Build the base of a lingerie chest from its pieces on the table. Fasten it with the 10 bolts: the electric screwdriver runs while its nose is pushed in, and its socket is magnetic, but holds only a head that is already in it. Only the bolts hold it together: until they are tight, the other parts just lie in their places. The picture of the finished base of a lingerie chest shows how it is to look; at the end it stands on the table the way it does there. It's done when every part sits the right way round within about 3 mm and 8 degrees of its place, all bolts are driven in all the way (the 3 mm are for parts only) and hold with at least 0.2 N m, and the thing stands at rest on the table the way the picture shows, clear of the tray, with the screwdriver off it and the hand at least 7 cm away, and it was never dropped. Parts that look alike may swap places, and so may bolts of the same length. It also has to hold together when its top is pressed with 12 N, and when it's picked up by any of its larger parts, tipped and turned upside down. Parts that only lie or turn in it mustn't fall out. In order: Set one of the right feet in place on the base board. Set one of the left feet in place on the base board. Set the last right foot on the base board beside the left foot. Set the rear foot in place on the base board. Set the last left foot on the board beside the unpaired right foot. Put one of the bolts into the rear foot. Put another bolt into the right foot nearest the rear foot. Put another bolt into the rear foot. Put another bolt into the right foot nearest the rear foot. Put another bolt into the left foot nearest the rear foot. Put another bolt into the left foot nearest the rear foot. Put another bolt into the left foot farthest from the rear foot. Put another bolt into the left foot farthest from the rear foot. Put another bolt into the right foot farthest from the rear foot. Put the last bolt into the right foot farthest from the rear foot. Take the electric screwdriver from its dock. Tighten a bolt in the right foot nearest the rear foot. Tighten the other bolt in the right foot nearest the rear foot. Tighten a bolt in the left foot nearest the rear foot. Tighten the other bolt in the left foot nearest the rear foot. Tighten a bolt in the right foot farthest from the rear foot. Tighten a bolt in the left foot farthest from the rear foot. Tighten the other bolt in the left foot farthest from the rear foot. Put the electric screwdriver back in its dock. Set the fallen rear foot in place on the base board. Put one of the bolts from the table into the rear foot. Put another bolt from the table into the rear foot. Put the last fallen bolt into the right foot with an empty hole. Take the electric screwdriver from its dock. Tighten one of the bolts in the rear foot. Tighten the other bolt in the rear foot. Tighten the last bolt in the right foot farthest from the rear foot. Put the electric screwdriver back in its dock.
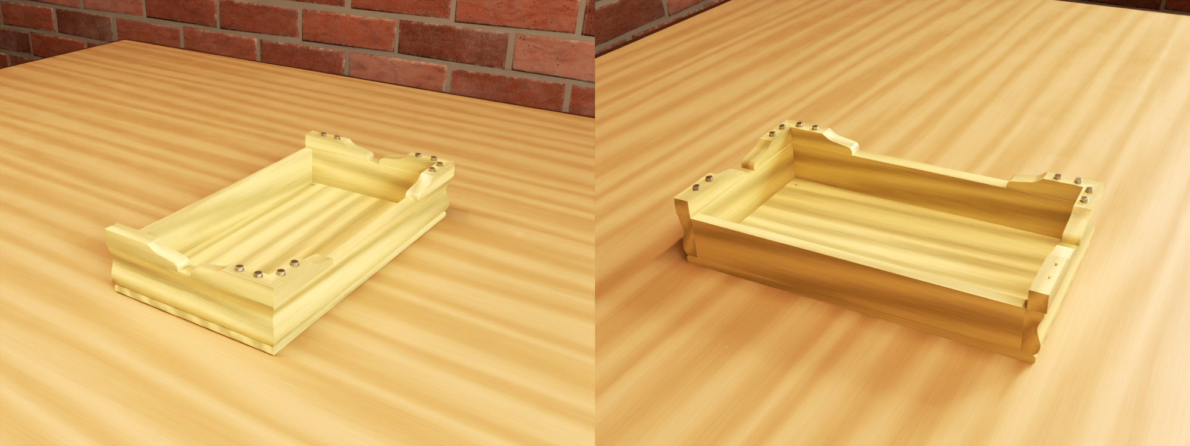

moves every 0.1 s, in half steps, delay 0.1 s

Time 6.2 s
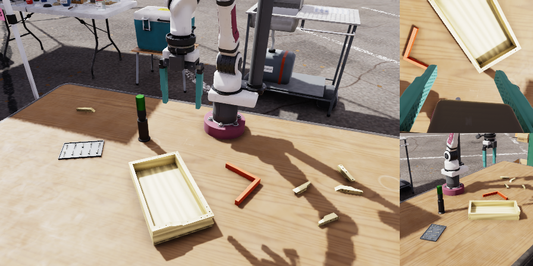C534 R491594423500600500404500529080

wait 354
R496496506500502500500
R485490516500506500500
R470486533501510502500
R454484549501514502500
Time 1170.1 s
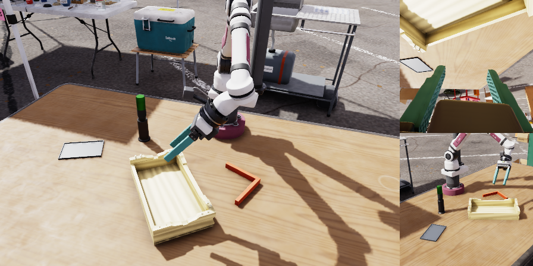C534 R482619407434575503485490402058

R430476571494510479500
R434476576494510479500
R440478578494510479500
R443482581494510479500
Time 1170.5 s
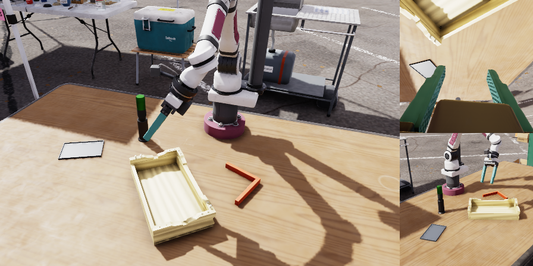C534 R469614422446584502477488403058

R447484586494512479500
R450486589497512480500
R457488591499512479500
R463492595498510477500
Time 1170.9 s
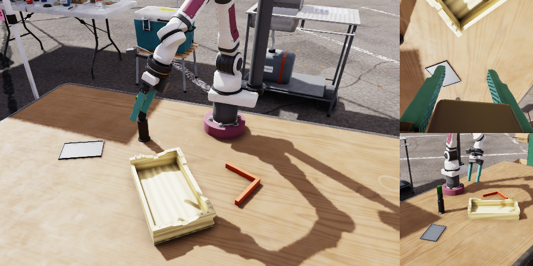C534 R458610439460592501468487406058

R468494597496512478500
R473498600499512479500
R478500602500512478500
R486504604500512478500
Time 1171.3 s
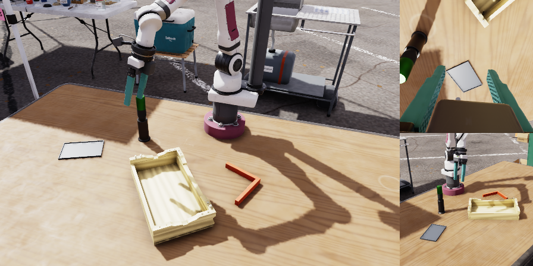C534 R452609459475597500459490409058

R491508602500510478500
R495516596500510478500
R500522590501510480500
R503528571501508485500
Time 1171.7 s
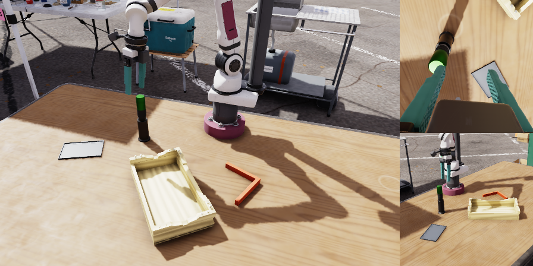C534 R450611479490599500452495413058

R506530549502506489500
R504524528
R502518512503502497500
R501510504
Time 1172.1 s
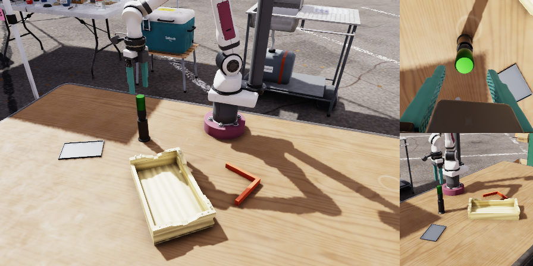C534 R451616490498600500447499415058

hold
hold
hold
hold
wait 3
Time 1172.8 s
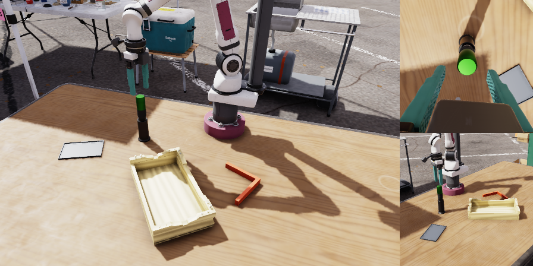C534 R451617490499600501447500415058

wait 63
R500508500
R500520500
R499534498
R499546498500500500488
R502554499
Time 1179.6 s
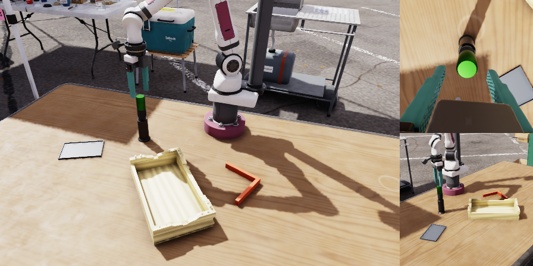C534 R451621490499600501447500415058

R502558499
R500558500
R500556500
R500546500
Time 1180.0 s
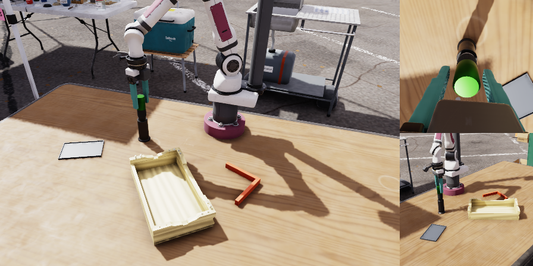C534 R451633490499600501447500415046

R500536500
R500524500
R500516500
R500508500
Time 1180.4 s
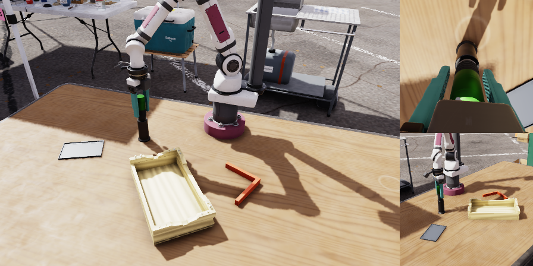C534 R451641490499600501447500415046

hold
hold
R500500500500500500460
R500500500500500500460
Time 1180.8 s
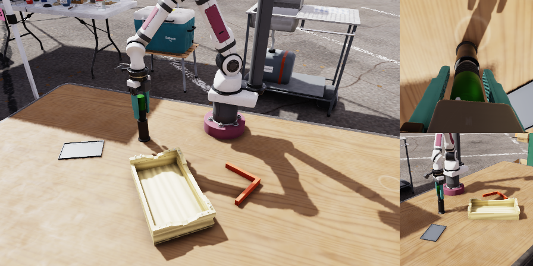C534 R451642490499600501447500415046

R500500500500500500460
hold
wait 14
R501498502
R501490502
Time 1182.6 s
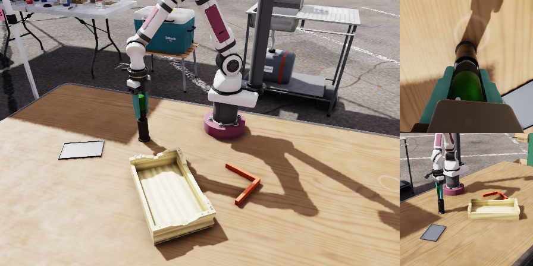C534 R451642490499600500447499415033

R501478502
R500464500
R499456498
R499450498
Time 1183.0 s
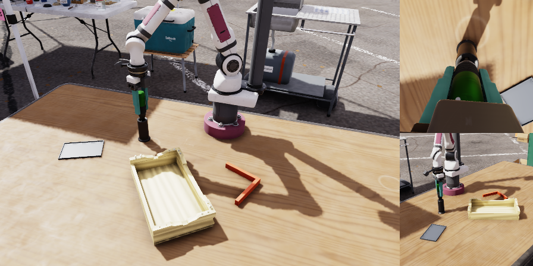C534 R451637490499600501447500415033

R500448500
R500446500
R499446498
R502448493
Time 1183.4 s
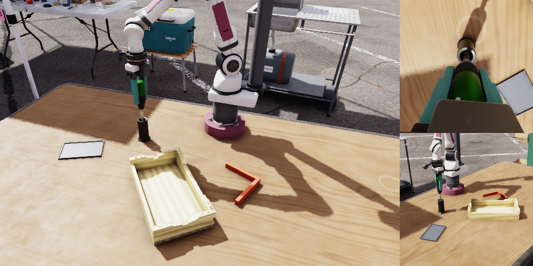C534 R451626490499600501447500415033

R502448482
R503450463
R506458442
R511468421
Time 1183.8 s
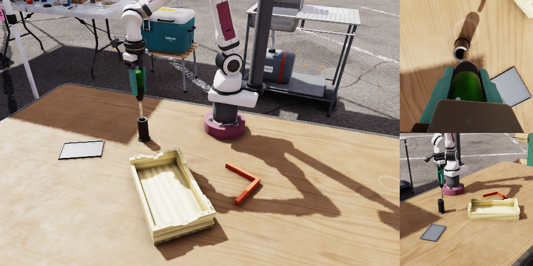C534 R452616485499600501447500415033

R514478407
R514492396
R514504394
R512516395
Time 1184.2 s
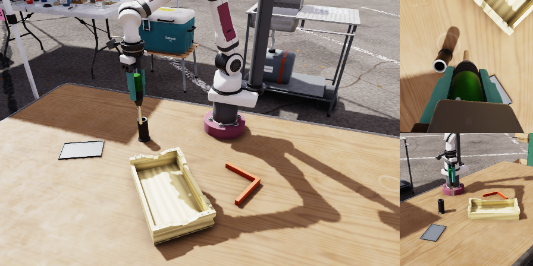C534 R454612466499600502447501415033

R513528403
R512536419
R508540437
R506536459
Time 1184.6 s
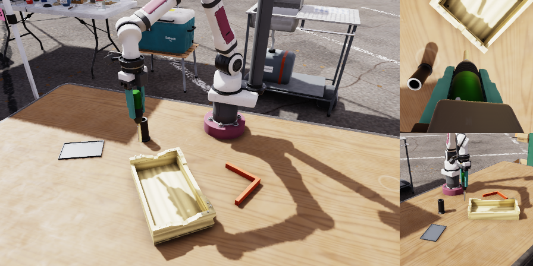C534 R456618447499600501447501415032

R502530478
R501522491
R500512496
hold
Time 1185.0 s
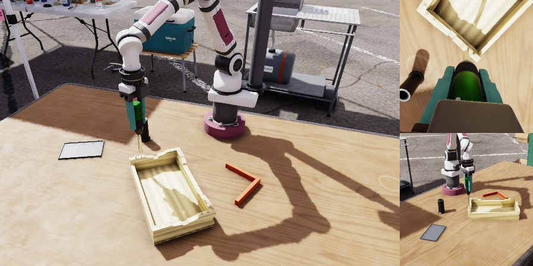C534 R457624443499600500447500415033

R500500500
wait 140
R499500498
R499500496
R499500496
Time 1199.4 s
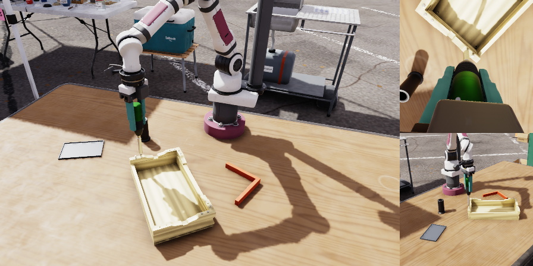C534 R457624443499600500447500415033

hold
hold
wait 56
R500502500
R500506500
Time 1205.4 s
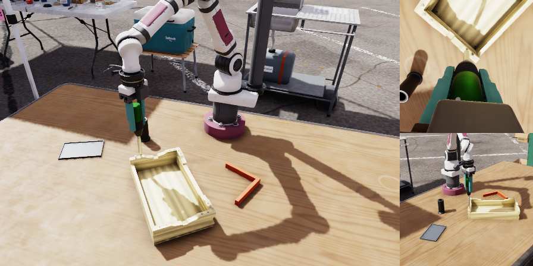C534 R457624442499600500447500415033

R500508500
R500508500
R500510500
R501510502
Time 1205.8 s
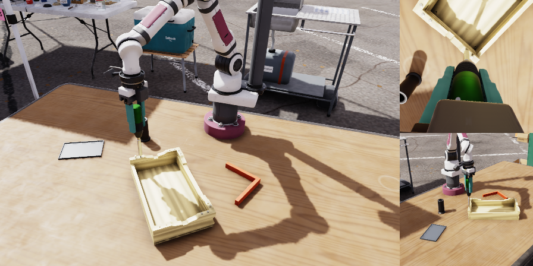C534 R457626442499600500447499415033

hold
hold
R500506500
hold
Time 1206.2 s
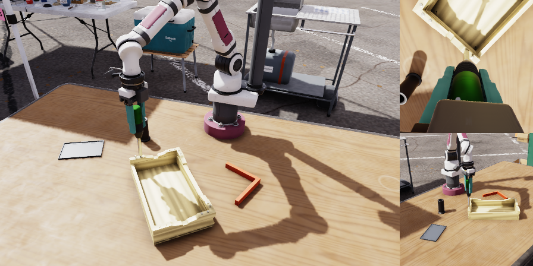C534 R457626442499600500447500415033

R500506500
R500506500
hold
R500508500
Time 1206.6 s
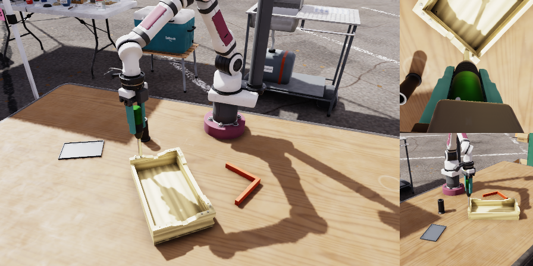C534 R457627442499600500447500415033

hold
hold
hold
hold
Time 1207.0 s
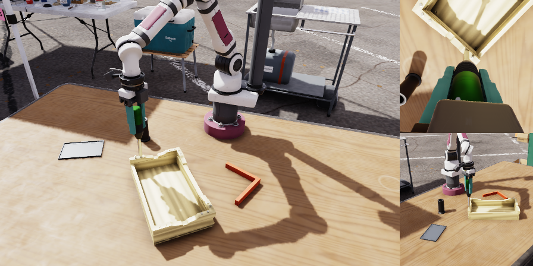C534 R457627442499600500447500415033

hold
R500508500
hold
hold
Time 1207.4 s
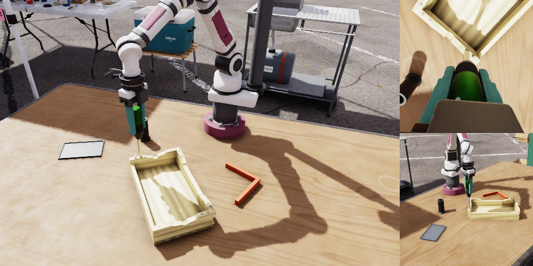C534 R457627442499600500447500415033

hold
hold
hold
R500508500
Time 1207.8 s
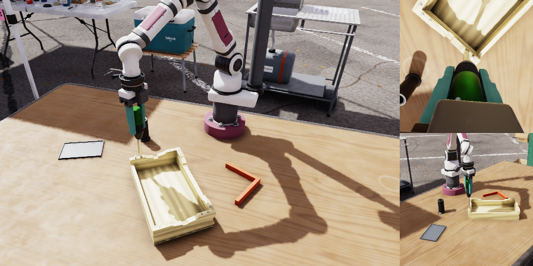C534 R457627442499600500447500415033

hold
hold
hold
hold
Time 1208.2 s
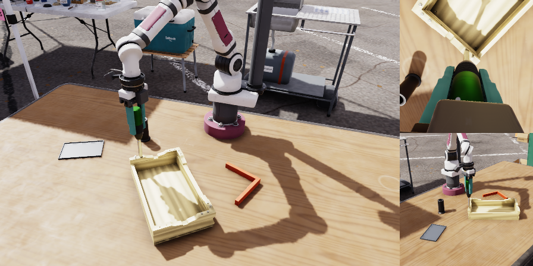C534 R457627442499600501447500415033

hold
R500508500
hold
hold
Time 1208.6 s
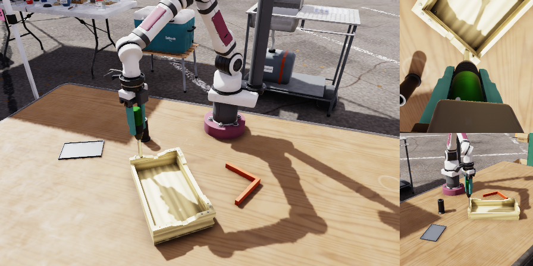C534 R457628442499600501447500415033

hold
hold
hold
R500508500
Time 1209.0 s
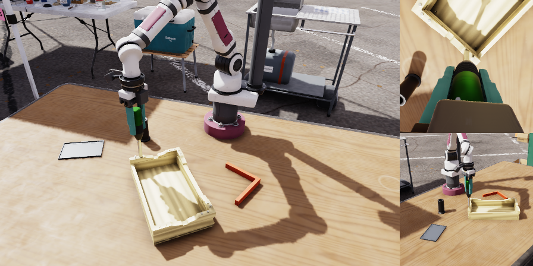C534 R457628442499600501447500415033

hold
hold
hold
hold
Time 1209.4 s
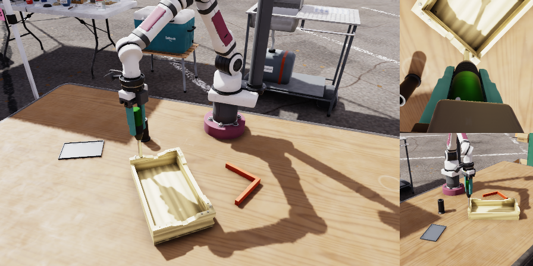C534 R457628442499600501447500415033

hold
R500508500
hold
hold
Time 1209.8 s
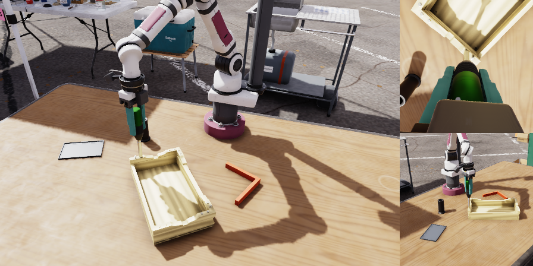C534 R457628442499600501447500415033

hold
hold
hold
R501508502
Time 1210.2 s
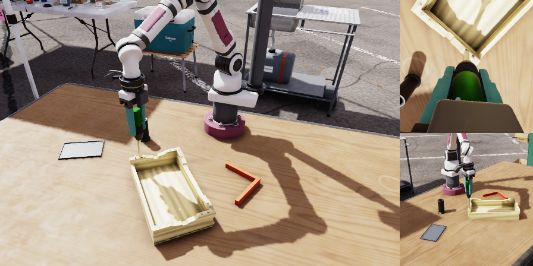C534 R457628442499600501447500415033

hold
hold
R500506500
hold
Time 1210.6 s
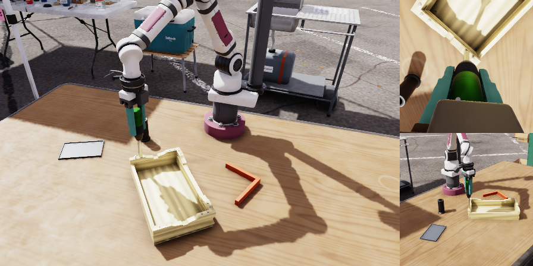C534 R457628443499600500447500415033

R500508500
hold
hold
hold
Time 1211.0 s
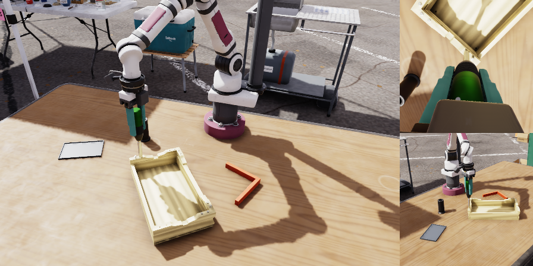C534 R457629442499600500448500415033

hold
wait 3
R500506500
R500502500
R502500499
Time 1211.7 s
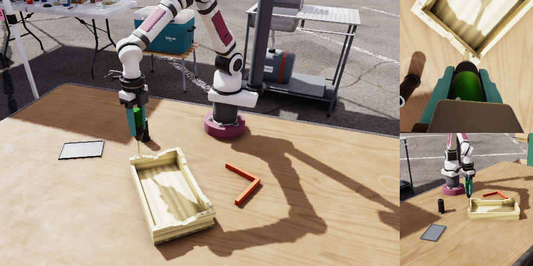C534 R457628442499600500447500415033

R502500495505500502500
R503502490510500503500
R502504489514500503500
R503506486516500503500
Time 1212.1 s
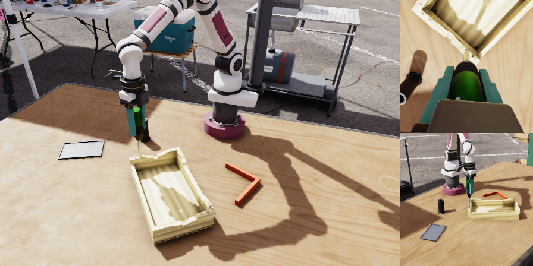C534 R457628441498600504447503415033

R504506483518500504500
R504506482519500506500
R504508482519500506500
R504508483519500506500
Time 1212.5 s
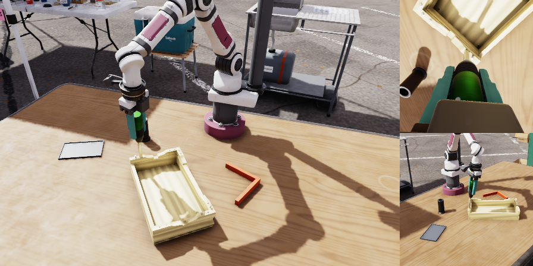C534 R457628438495598518447513416033

R504508483517500504500
R503508486514500503500
R502508489510500503500
R502506493505500502500
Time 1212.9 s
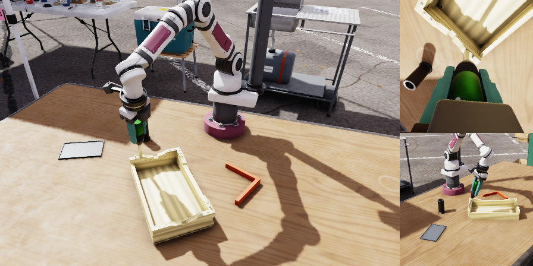C534 R458629435493595532446523419033

R501500497
R500494500
R500486504493500498500
R496478508489500498500
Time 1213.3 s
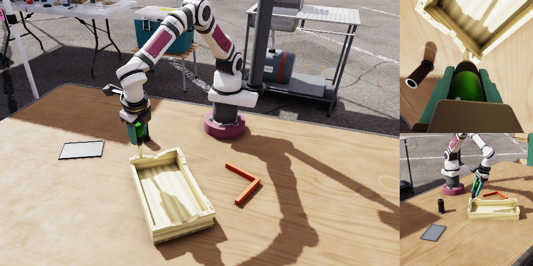C534 R458629434492594534446524419033

R495476510487500499500
R493480511484500497500
R489484515481500494500
R484488519476500494500
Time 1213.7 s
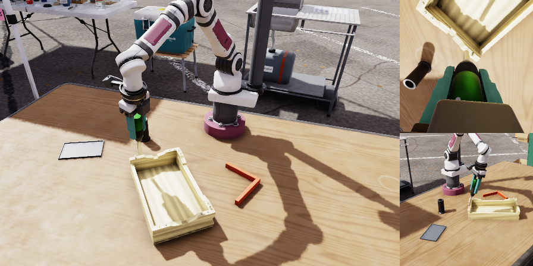C534 R458625436493597524447517417033

R480494520474500495500
R482500520474500495500
R486500514479500495500
R490498508487500499500
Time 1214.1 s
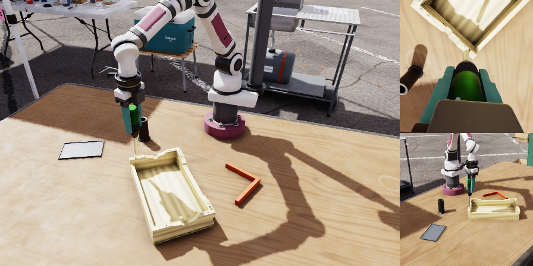C534 R454624440497600507447504415033

R495498504
hold
R500498500500500500500
hold
